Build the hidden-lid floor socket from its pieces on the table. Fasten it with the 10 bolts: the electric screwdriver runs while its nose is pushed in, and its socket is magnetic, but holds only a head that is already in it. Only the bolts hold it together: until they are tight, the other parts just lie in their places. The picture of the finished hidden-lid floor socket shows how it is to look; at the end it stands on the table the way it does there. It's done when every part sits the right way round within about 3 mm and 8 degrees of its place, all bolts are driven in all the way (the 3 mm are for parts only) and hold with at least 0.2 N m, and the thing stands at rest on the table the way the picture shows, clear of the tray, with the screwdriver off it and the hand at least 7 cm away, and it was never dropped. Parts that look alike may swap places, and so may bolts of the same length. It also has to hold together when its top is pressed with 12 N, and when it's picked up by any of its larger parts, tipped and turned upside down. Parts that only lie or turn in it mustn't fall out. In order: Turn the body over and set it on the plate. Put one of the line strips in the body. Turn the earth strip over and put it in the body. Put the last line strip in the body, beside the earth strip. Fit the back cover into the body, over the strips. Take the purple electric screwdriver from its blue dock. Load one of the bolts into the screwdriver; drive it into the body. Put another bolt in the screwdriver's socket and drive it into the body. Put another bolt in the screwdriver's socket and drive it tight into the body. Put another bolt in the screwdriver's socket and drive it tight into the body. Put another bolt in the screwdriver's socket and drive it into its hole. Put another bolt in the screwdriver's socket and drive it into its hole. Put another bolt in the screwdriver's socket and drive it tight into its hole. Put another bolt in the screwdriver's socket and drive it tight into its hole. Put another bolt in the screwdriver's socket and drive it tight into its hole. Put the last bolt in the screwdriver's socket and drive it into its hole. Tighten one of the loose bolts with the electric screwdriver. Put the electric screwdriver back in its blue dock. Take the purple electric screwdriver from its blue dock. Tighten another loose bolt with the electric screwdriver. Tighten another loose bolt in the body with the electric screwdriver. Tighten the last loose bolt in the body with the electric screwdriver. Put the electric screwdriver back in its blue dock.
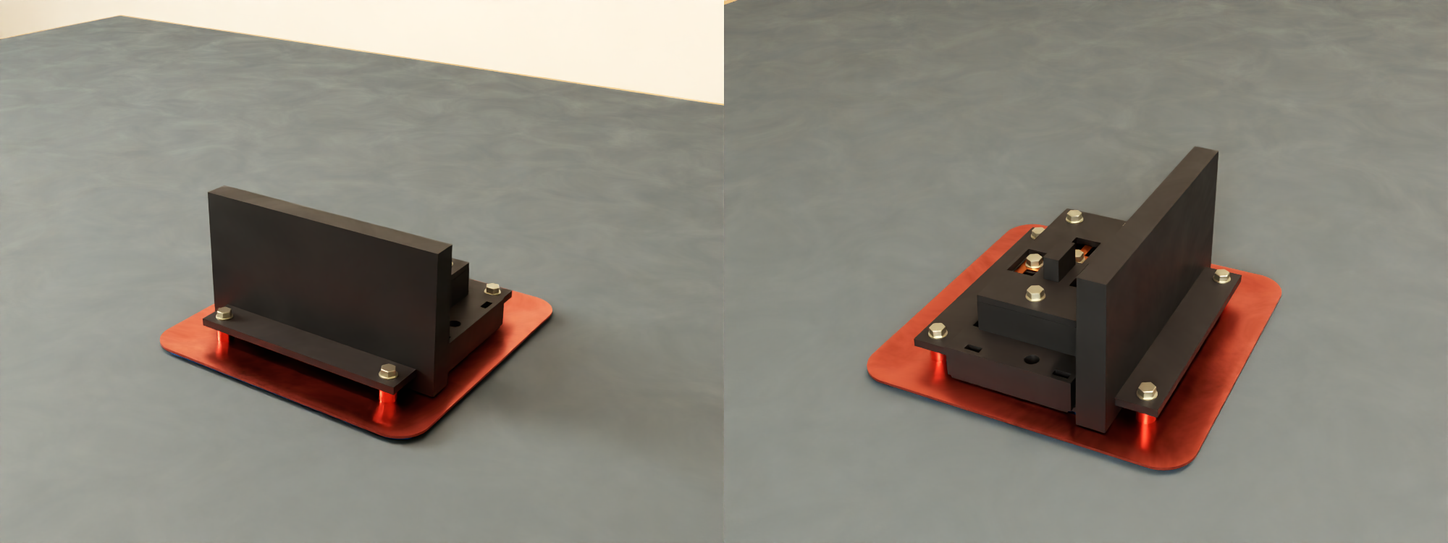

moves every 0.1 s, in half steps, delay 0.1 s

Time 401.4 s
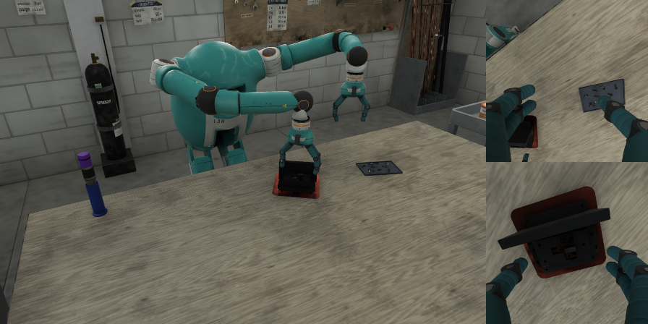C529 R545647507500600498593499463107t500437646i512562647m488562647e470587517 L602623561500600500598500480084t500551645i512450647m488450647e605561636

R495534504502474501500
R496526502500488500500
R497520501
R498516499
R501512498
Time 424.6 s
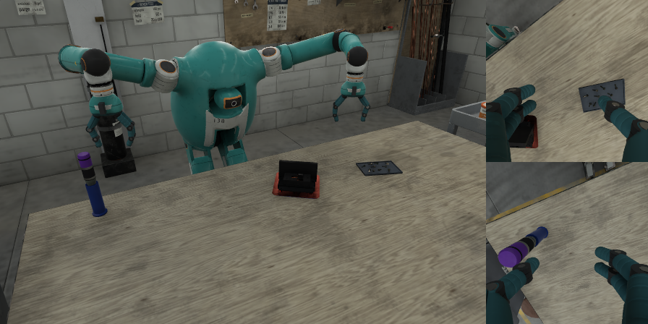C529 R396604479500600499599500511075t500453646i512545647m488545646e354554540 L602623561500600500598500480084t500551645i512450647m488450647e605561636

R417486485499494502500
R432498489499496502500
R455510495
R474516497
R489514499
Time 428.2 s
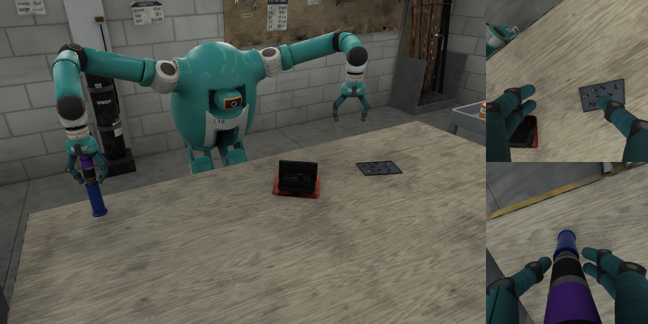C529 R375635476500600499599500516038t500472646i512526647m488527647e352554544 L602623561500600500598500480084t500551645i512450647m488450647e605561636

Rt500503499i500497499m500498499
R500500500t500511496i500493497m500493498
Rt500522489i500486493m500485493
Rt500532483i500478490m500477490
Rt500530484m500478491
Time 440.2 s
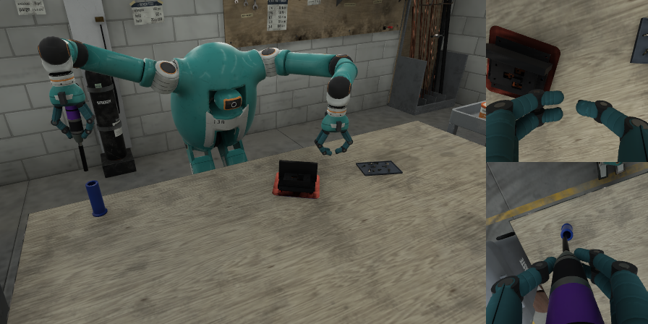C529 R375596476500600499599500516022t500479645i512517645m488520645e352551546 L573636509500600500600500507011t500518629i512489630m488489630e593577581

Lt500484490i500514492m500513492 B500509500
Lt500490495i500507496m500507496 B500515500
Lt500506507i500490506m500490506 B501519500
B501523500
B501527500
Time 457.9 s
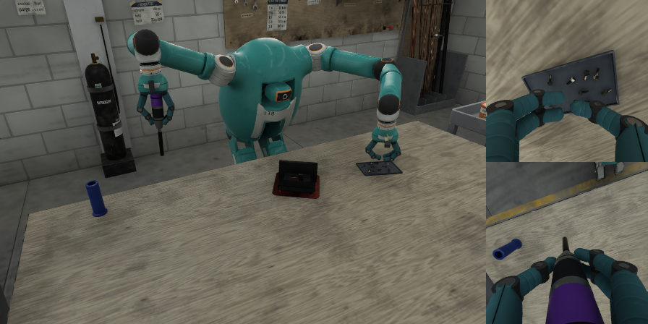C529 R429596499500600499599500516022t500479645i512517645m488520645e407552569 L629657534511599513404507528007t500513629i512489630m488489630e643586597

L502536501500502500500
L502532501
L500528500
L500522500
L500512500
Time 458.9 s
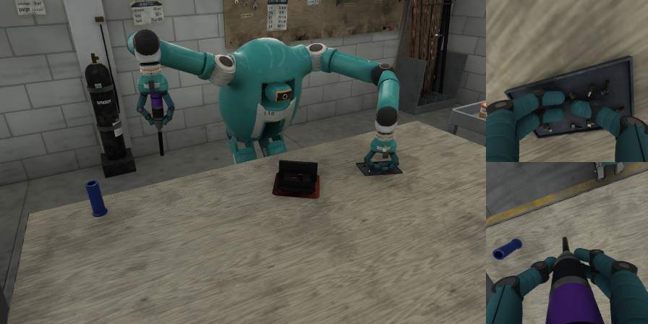C529 R429596499500600499599500516022t500479645i512517645m488520645e407552569 L629667534511599513404507529007t500513629i512489630m488489630e642591597

hold
hold
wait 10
L500502500
hold
L500502500
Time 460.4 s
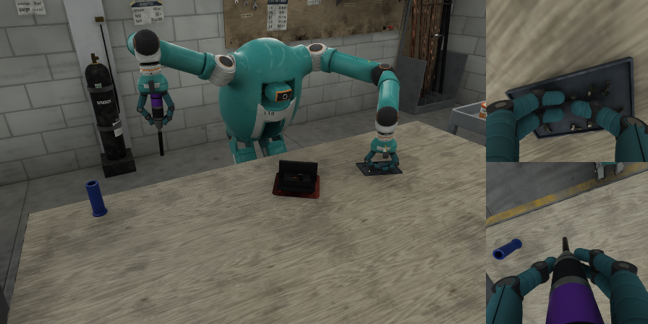C529 R429596499500600499599500516022t500479645i512517645m488520645e407552569 L629667534511599512404507529007t500513629i512489630m488489630e642591596

L500502500
hold
Li500499501
hold
hold
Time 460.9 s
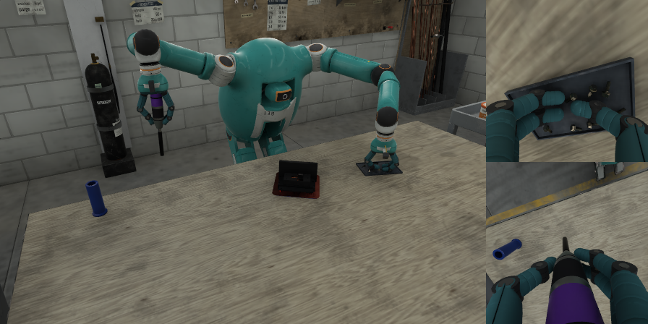C529 R429596499500600499599500516022t500479645i512517645m488520645e407552569 L629667534511599512404507529007t500513629i512489630m488489630e642592596

Lt500495500i500504500m500505500
hold
Lt500495500
Lt500496500i500504501m500504500
Lt500500499i500500501m500501500
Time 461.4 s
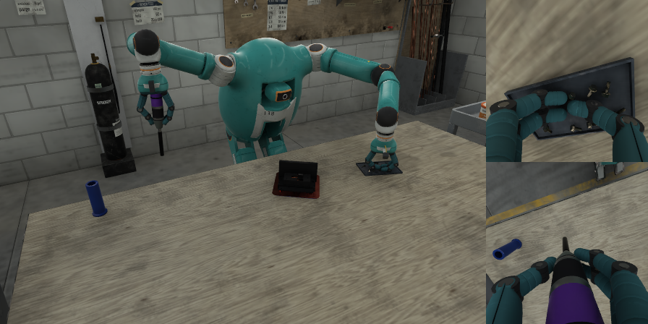C529 R429596499500600499599500516022t500479645i512517645m488520645e407552569 L629668534511599512404507529000t500508629i512492630m488493630e642592596

Lt500497498i500502499m500503498
Lt500498498
L500498500t500497499i500503499m500503499
L500490500t500499500i500502500m500502500
L499484502m500501500
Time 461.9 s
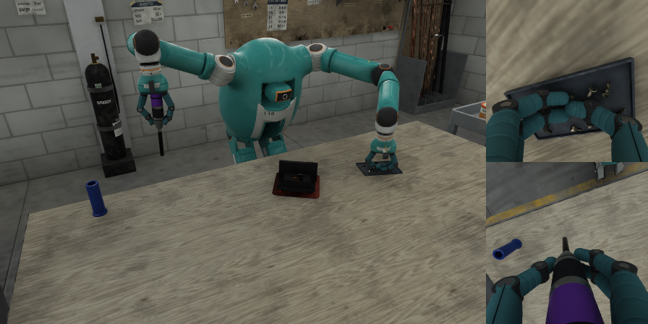C529 R429596499500600499599500516022t500479645i512517645m488520645e407552569 L629667534511599513404507529000t500506628i512494629m488496629e642592596

L499476502t500498499
L502464501m500501499
L502462501
L499470502
L500482500
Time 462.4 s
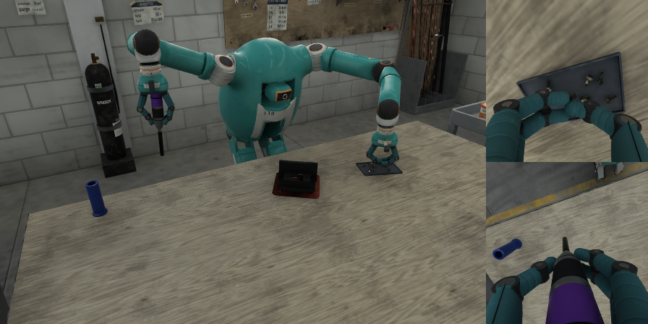C529 R429596499500600499599500516022t500479645i512517645m488520645e407552569 L629660534511599512404507529000t500506629i512495630m488496630e643588597

L500492500
hold
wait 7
R500496500 L500498500
R502488501 L497492501499500502500
R507478504500498500500 L495484502496500507500
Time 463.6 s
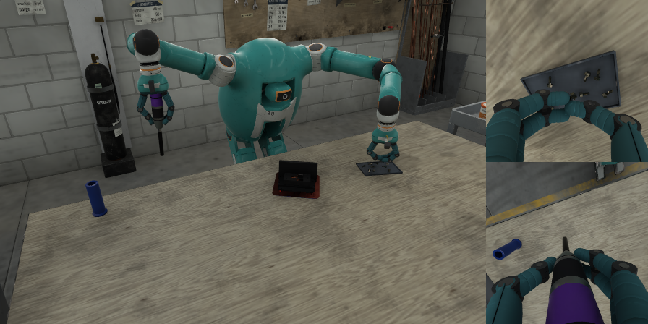C529 R429596499500600499599500516022t500479645i512517645m488520645e407552569 L629657534511599513404507529000t500506629i512495630m488496630e643586597

R520472509500494500500 L484478507492500518500
R540472515500488500500 L474474513489500531500
R565478523500482500500 L458472518483500543500
R585488528500478500500 L444474521478502554500
R595498531500476500500m500475489 L439480523475502560500
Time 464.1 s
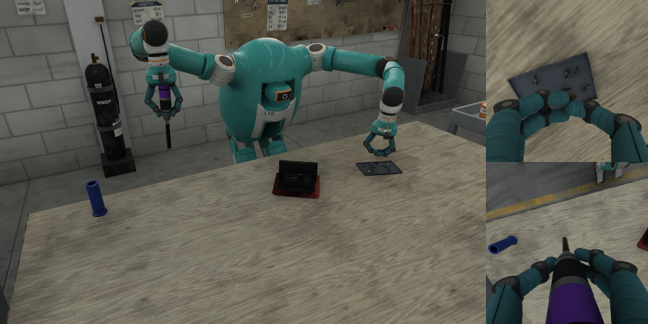C529 R438590502500600499597500525022t500479645i512517645m488520645e408552567 L622651536489599503405488529000t500506629i512495630m488496630e650586606

R599504533500476500500 L434482523473500563500
R599506533500476500500 L431484525473500565500e528536576
R597506532501476498500 L430484527471500564500
R597506532501476498500 L430486527471500564500
R595506531503476499500 L431490528472500562500
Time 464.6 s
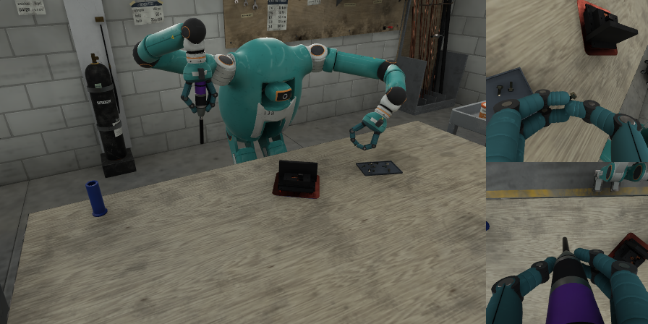C529 R465591511500600499589501546022t500479645i512517645m488520645e411556558 L603645542437575480424447539000t500506628i512495630m488496630e658595626

R596504529503474499500e548526435 L430488527469498563500
R596504529500474500500 L427484523470496561500
R595508531500476500500e560514439 L427484516472496558500
R596510529501476498500e561498449 L427482507473496551500
R595514531501476498500e566490457 L433490497479498541500
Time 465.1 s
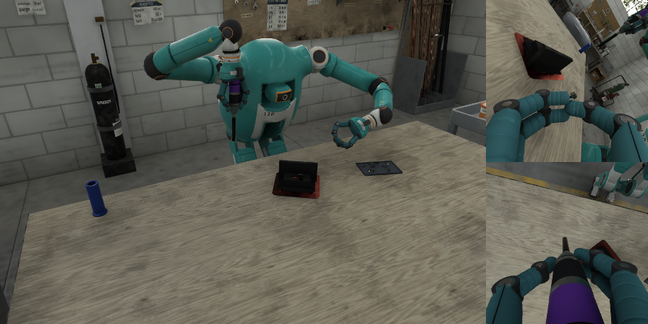C529 R491593520499600499575501566022t500479645i512517645m488520645e426563540 L583640548409522464460427556000t500506628i512495630m488496630e654618640

R599514536501474498500e575488457 L439496491488498530500
R601508532501476498500e583488459 L456494489494498515500e476542486
R601506529500476500500e587482464 L468496491497500505500
R598510530500476500500 L481502496
R597500532499476497500e592492476
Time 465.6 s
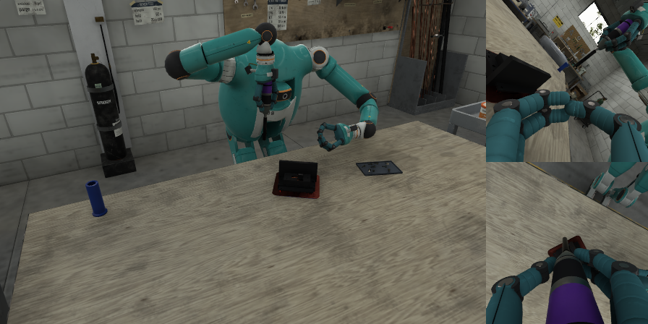C529 R521597529499600500556501583022t500479645i512517645m488520645e453559527 L568637545408497462476427564000t500506628i512495630m488496630e644633639

R597508532501476498500 Le503506499
R597502532501474498500e593482490 L500500500
R593508534500474500500e588474499 L499504502500500500500
R591494533498476496500 L501490498
R586510530501478498500
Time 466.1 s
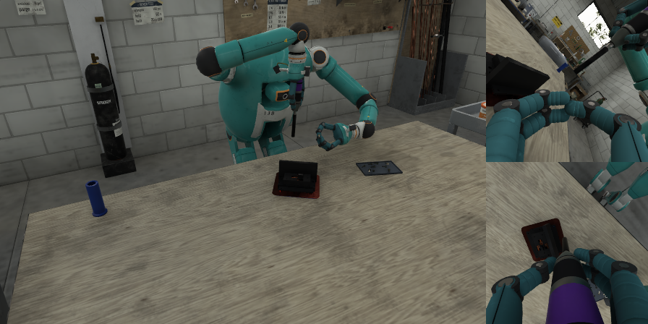C529 R546598537500600500537500593022t500479645i512517645m488520645e474556524 L568636545408497462476427564000t500506628i512495630m488496630e644634639

R582508526500480500500e582500510
R561504518500484500500
R539498513499490497500
R519500506
hold
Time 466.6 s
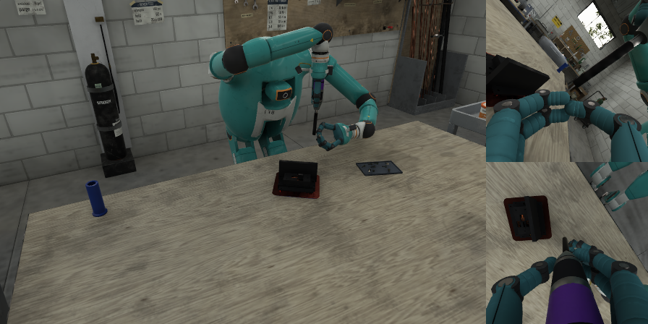C529 R565600544500600500521500598022t500479645i512517645m488520645e493557526 L568637545408497462476427564000t500506628i512495630m488496630e644634639

hold
R500498500 Li500502499
hold
hold
hold
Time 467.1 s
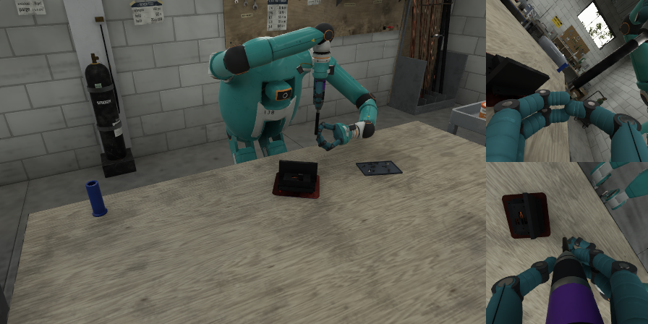C529 R565600544500600500521500598022t500479645i512517645m488520645e494557527 L568637545408497462476427564000t500506628i512495630m488496630e644634639

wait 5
R500496500500504500500
R500496500500510500500
R500498500500520500500
R500498500500534500500
R500498500500548500500
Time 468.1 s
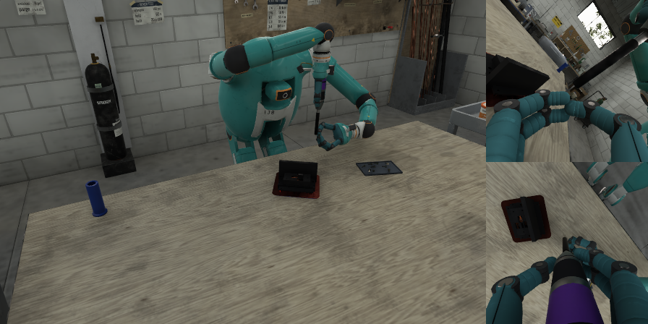C529 R565600544500600500532500595022t500479645i512517645m488520645e494557527 L568637545408497462476427564000t500506628i512495630m488496630e644634639

R500498500500556500500e498486503
R500498500500560500500
R502498501500560500500
R500500500500560500500
R500498500500560500500e495486504
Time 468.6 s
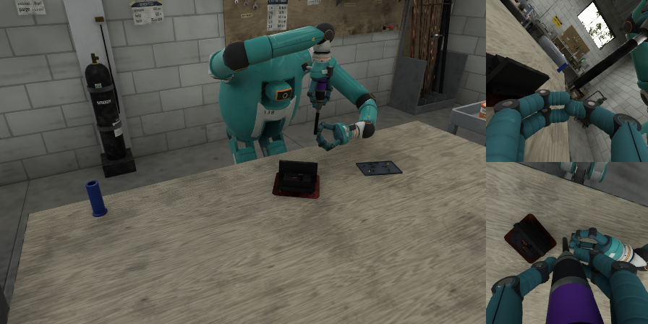C529 R566600544500600500576500564022t500479645i512517645m488520645e494554527 L568637545408497462476427564000t500506628i512495630m488496630e644634639

R499496502500556500500 Le504502500
R501498503500550500500e498486503
R500506500502538501500
R503486502499524497500
R499504502500512500500
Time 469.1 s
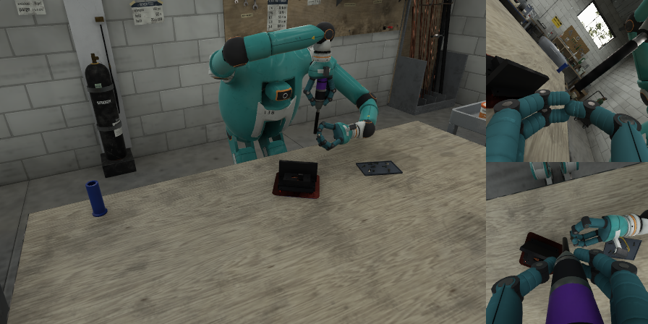C529 R566600544500600500597500525022t500479645i512517645m488520645e493551528 L568637545408497462476427564000t500506628i512495630m488496630e644633639

R500498500
hold
hold
R500498500500500500500
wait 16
L496500500501500503500
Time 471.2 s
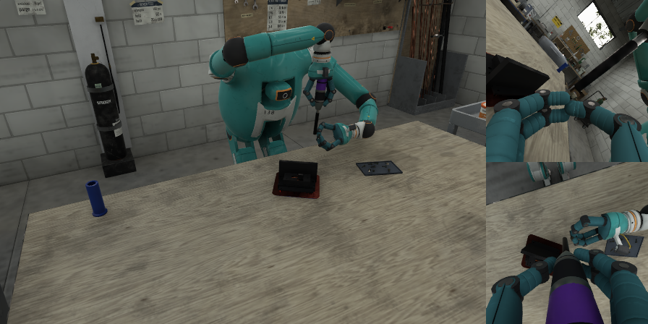C529 R566600544500600500598500521022t500479645i512517645m488520645e493551528 L568637545408497462476427564000t500506628i512495630m488496630e644633639

L489500496500500504500
L482500495499500506500
L481502494499500506500
L484500496499500506500
L489498499500500504500
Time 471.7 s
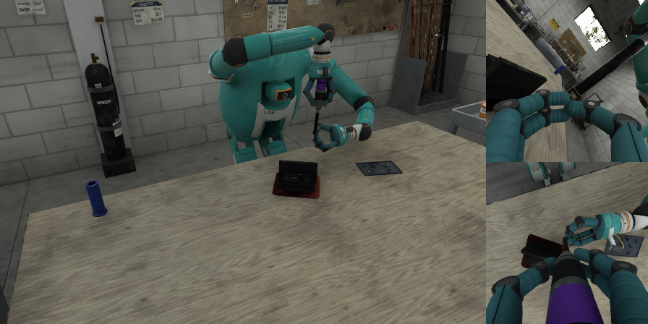C529 R566600544500600500598500521022t500479645i512517645m488520645e493551528 L564637544408492462480426564000t500506628i512495630m488496630e641636637

L494494499
L497494501
L499496502
L500496500
hold
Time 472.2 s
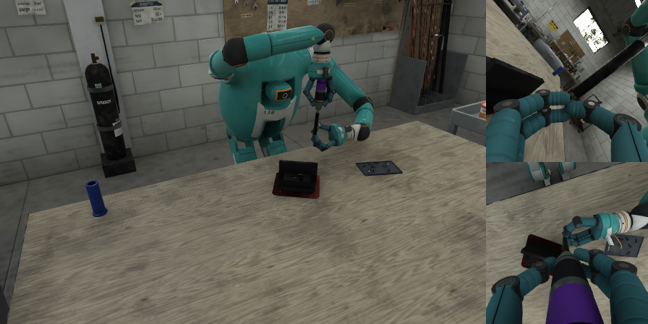C529 R566600544500600500598500521022t500479645i512517645m488520645e493551528 L563636544408491462481426564000t500506628i512495630m488496630e640637637

hold
hold
L497498501
L500498504
L502498505
L505500503
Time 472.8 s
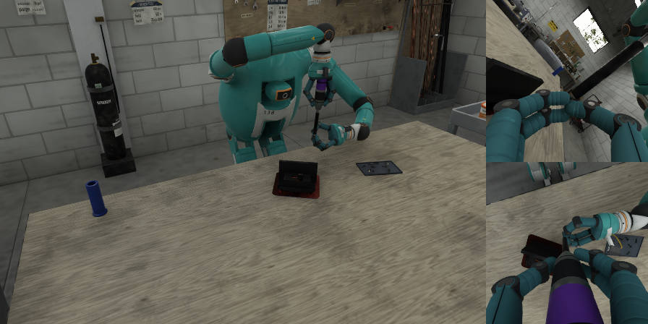C529 R566600544500600500598500521022t500479645i512517645m488520645e493551528 L563635544408491462481426564000t500506628i512495630m488496630e640637637

L504500500
L502500497
R500498500500498500500 L498500495
R499498502500482500500
R499496502500462500500 L498500499
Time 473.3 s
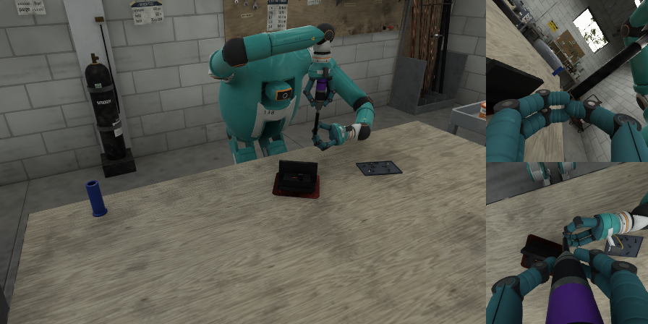C529 R566600544500600500598500522022t500479645i512517645m488520645e493551528 L563635544408491462481426564000t500506628i512495630m488496630e640637637

R497496501500450500500 L497500501
R496496502500448500500
R496498502500450500500
R498498503500450500500e500502500 L500498500
R498498503500450500500 L502498501e504504500
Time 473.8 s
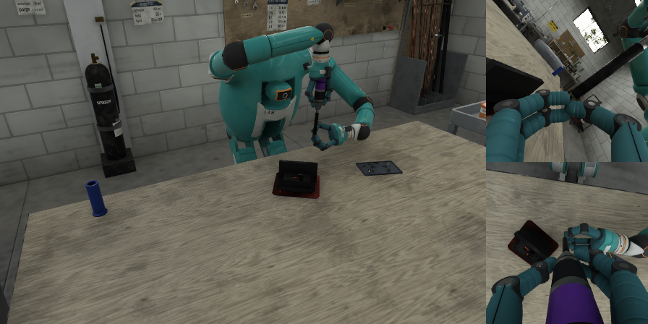C529 R565600544501600500579500561022t500479645i512517645m488520645e493554527 L563635544408491462481426564000t500506628i512495630m488496630e640637637

R496498502500450500500e501504498
R496502500501452503500
R497486501498450499500
R495500502500452500500
R496500500499456502500
